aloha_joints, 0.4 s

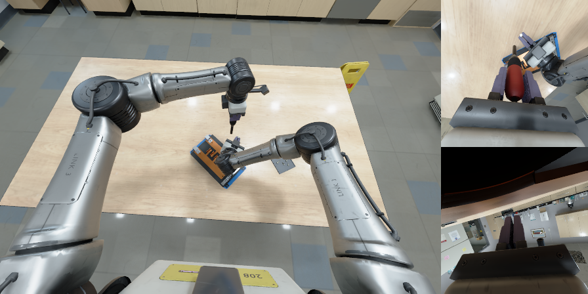R joints 73 9 -128 94 15 -93 -35, 518 -61 55, 83 -28 -48, 39 91 14, 3. L joints 87 10 -93 82 88 -86 -9, 543 -31 256, 0 -1 -100, -99 -16 0, 30. Torso joints 375. Base. Camera 216 3 738, 36 2 -93, 5 -100 0
[1.522, 0.175, -1.624, 1.431, 1.532, -1.499, -0.151, 0.32, 1.271, 0.152, -2.233, 1.649, 0.260, -1.621, -0.617, 0.03, 0.375, 0.000, 0.000, 0.000]

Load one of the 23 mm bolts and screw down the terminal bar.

[1.522, 0.175, -1.623, 1.430, 1.532, -1.498, -0.152, 0.00, 1.237, -0.011, -2.297, 1.484, 0.227, -1.758, -0.711, 0.00, 0.375, 0.000, 0.000, 0.000]
